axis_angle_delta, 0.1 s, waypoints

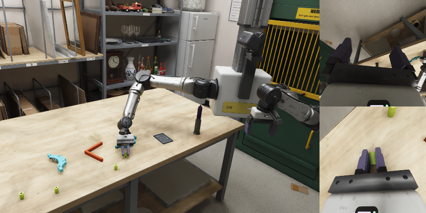R 290 -652 28, 71 14 -69, 20 -98 0, 16. L 514 -47 336, -1 0 -100, 0 -100 0, 94. Base. Camera 1490 -499 834, -92 1 -39, -2 100 7

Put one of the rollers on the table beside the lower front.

right position: -0.1 -0.1 -0.5; rotation: -0.06 -0.98 0.19 0.4; gripper: 0.0
left position: 0.0 0.0 0.0
base: 0.0 0.0 0.0
